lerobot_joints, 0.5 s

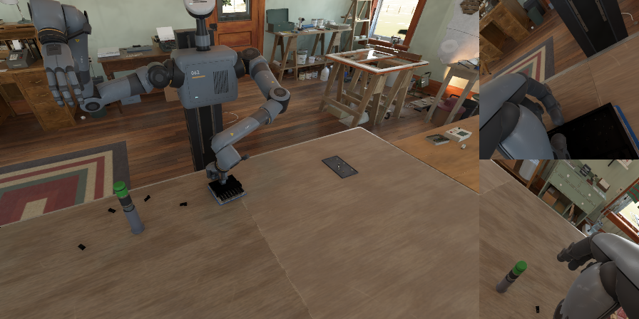R joints 4 76 55 119 89 -114 19, 375 -476 467, 0 0 -100, 100 0 0, 96, tips 17 -13 122, 29 106 123, 6 107 125, -18 107 121. L joints 70 18 -77 77 110 -82 -95, 429 -86 22, 0 0 -100, 95 32 0, 2, tips 17 -33 107, 25 -60 109, 6 -44 71, -13 -40 65. Torso joints 619. Base. Camera 1181 -288 722, -74 30 -60, 38 92 -2
{"right_j1.pos": 3.8, "right_j2.pos": 75.6, "right_j3.pos": 55.3, "right_j4.pos": 119.2, "right_j5.pos": 88.5, "right_j6.pos": -114.4, "right_j7.pos": 19.5, "right_grip.pos": 100, "right_thumb_x.pos": 16.8, "right_thumb_y.pos": -12.7, "right_thumb_z.pos": 122.0, "right_index_x.pos": 29.1, "right_index_y.pos": 106.0, "right_index_z.pos": 123.5, "right_middle_x.pos": 5.6, "right_middle_y.pos": 106.9, "right_middle_z.pos": 124.6, "right_ring_x.pos": -18.0, "right_ring_y.pos": 106.8, "right_ring_z.pos": 121.1, "left_j1.pos": 69.8, "left_j2.pos": 17.7, "left_j3.pos": -77.4, "left_j4.pos": 77.1, "left_j5.pos": 109.8, "left_j6.pos": -81.6, "left_j7.pos": -94.8, "left_grip.pos": 2, "left_thumb_x.pos": 17.2, "left_thumb_y.pos": -33.1, "left_thumb_z.pos": 107.2, "left_index_x.pos": 25.1, "left_index_y.pos": -59.9, "left_index_z.pos": 108.7, "left_middle_x.pos": 5.6, "left_middle_y.pos": -43.9, "left_middle_z.pos": 71.5, "left_ring_x.pos": -13.1, "left_ring_y.pos": -40.4, "left_ring_z.pos": 65.3, "t1.pos": 619.3, "forward.pos": 0.0, "left.pos": 0.0, "turn_left.pos": 0.0}

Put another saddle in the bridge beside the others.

{"right_j1.pos": 3.8, "right_j2.pos": 75.6, "right_j3.pos": 55.3, "right_j4.pos": 119.2, "right_j5.pos": 88.5, "right_j6.pos": -114.4, "right_j7.pos": 19.5, "right_grip.pos": 100, "right_thumb_x.pos": 16.8, "right_thumb_y.pos": -12.6, "right_thumb_z.pos": 122.0, "right_index_x.pos": 29.1, "right_index_y.pos": 105.9, "right_index_z.pos": 123.5, "right_middle_x.pos": 5.6, "right_middle_y.pos": 106.9, "right_middle_z.pos": 124.6, "right_ring_x.pos": -18.0, "right_ring_y.pos": 106.8, "right_ring_z.pos": 121.1, "left_j1.pos": 70.4, "left_j2.pos": 18.1, "left_j3.pos": -76.6, "left_j4.pos": 77.9, "left_j5.pos": 110.2, "left_j6.pos": -82.3, "left_j7.pos": -94.0, "left_grip.pos": 9, "left_thumb_x.pos": 17.1, "left_thumb_y.pos": -26.9, "left_thumb_z.pos": 107.9, "left_index_x.pos": 25.3, "left_index_y.pos": -65.2, "left_index_z.pos": 109.2, "left_middle_x.pos": 5.6, "left_middle_y.pos": -43.7, "left_middle_z.pos": 75.0, "left_ring_x.pos": -13.5, "left_ring_y.pos": -40.3, "left_ring_z.pos": 65.8, "t1.pos": 619.3, "forward.pos": 0.1, "left.pos": 0.0, "turn_left.pos": 0.0}
